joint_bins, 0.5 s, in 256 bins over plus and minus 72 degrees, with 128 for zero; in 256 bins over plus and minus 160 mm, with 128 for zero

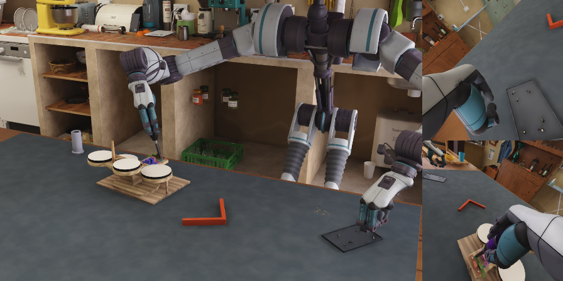R joints 44 65 -4 108 86 -74 -6, 643 -424 953, -10 17 -98, 87 49 0, 25, tips 23 37 153, 33 80 154, 10 83 153. L joints 72 59 -47 96 66 -56 3, 781 362 830, 0 0 -100, -91 42 0, 0, tips 24 -44 134, 27 -72 136, 9 -54 93. Torso joints 420. Base. Camera 2017 472 1547, -84 -41 -37, -44 90 0

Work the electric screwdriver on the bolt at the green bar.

129 128 128 128 128 127 128 21 128 128 128 128 128 128 128 128 128 128 128 128 128 128 128 128 0 128 128 128 128 128 128 128 128 128 128 128 128 128
